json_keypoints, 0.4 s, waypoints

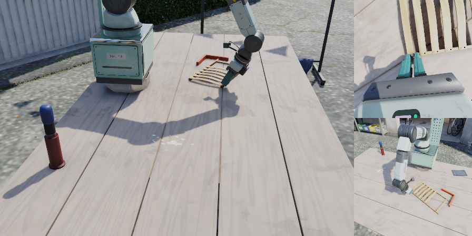R 431 10 29, -44 19 -88, 39 92 0, 11. Camera 402 -1425 634, -11 87 -48, 99 13 0
{"arm": {"points": [484.0, -12.7, 134.1, 425.0, -4.4, 28.8, 437.1, 24.5, 28.9]}}

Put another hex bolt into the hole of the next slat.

{"arm": {"points": [423.1, 40.8, 171.8, 382.2, 37.2, 57.7, 388.0, 72.0, 60.0]}}
